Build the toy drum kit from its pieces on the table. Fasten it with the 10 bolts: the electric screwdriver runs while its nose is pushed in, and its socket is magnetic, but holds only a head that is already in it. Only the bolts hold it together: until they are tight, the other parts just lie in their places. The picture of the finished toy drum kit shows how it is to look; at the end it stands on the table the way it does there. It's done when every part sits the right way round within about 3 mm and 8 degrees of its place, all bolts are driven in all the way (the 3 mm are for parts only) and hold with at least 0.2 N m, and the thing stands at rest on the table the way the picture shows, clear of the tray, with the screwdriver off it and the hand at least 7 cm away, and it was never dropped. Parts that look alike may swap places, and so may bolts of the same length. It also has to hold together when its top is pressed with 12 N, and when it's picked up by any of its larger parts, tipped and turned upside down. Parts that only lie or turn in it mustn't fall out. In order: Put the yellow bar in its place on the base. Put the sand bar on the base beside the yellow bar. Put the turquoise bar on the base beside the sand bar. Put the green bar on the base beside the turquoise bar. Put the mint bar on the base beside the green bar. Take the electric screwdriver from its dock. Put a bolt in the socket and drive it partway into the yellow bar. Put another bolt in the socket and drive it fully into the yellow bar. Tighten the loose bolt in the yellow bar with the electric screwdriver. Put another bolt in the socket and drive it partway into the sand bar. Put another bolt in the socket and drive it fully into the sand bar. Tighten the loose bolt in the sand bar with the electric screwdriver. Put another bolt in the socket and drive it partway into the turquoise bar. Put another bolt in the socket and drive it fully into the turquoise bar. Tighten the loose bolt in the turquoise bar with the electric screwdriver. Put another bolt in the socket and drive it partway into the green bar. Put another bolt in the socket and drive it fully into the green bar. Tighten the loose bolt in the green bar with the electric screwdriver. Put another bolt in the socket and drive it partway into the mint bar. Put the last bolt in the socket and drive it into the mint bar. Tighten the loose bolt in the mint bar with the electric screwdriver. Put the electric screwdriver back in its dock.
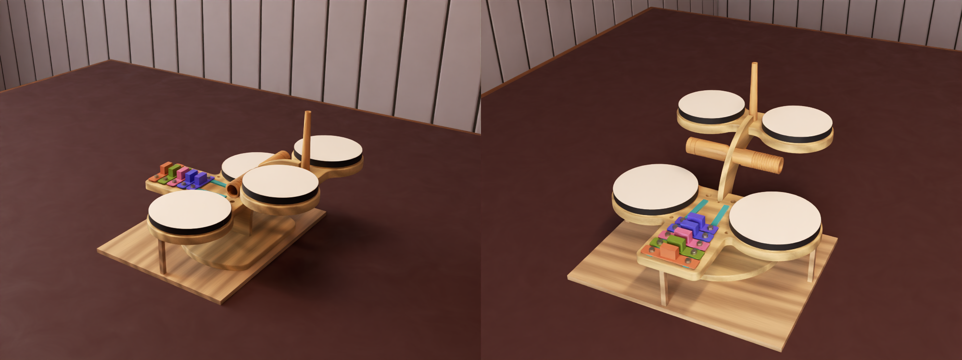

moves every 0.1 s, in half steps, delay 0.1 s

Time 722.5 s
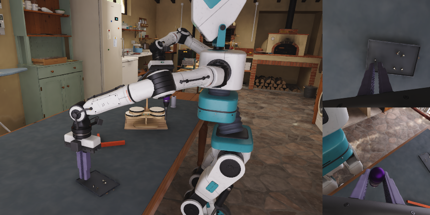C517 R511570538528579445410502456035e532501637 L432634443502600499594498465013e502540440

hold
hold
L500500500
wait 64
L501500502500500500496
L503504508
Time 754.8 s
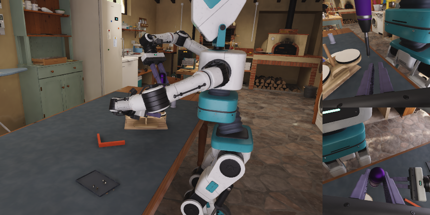C517 R503560557538579451419502441035e534504645 L499598545571541558568483429013e495551450

R453492592500530500500 L453436567465482506500
R453498592500532500500 L445448573463478510500e462434563
R452506593500532500500 L439464580463474510500
R452512593500530500500 L439480585463470515500
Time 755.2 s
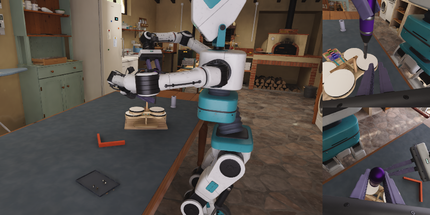C517 R493559577525578443408502462035e542505657 L488585561561559553578469446013e487537464

R453518592500530500500 L435496588466468518500
R454520589500530500500 L432506590471466521500e484444589
R455528588500530500500 L431522588478464524500
R456536585502530499500 L433538584483464525500
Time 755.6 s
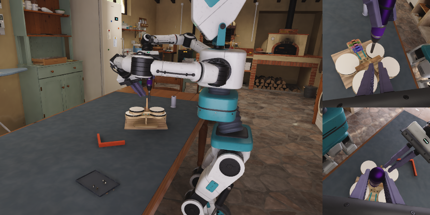C517 R483564597511578439401502484035e548510664 L474584580539579548592471474013e483527483

R457544579500528500500 L438556578488466524500
R462550570500524500500 L445572570493468525500
R473546555500518500500 L451584561498472521500e501510559
R485536533501512502500 L456586555501478519500
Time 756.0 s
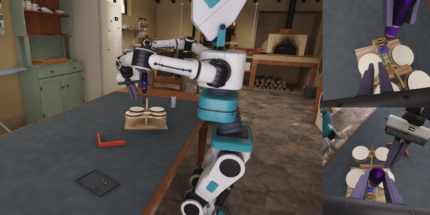C517 R475574614500578437400502503035e550516668 L462597597513587547599486499013e483526499

R493528515 L462580546503482518500
R498520504 L472570533502486513500
R500510500 L485552516500492507500
L495536504501496504500
